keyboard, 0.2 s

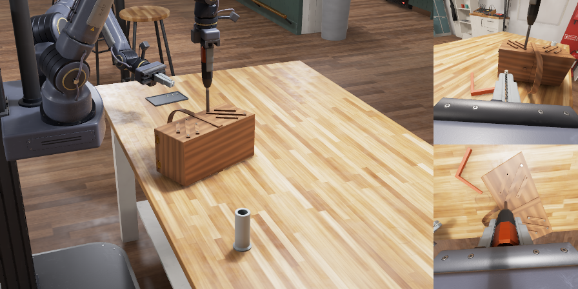R -34 600 1793, 1 100 0, 34 0 -94, 32. L -168 737 2008, 75 18 -64, -65 0 -76, 2. Base. Camera 1673, 0 44 90, 100 1 0

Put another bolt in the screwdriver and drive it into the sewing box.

R> x31 L> x1
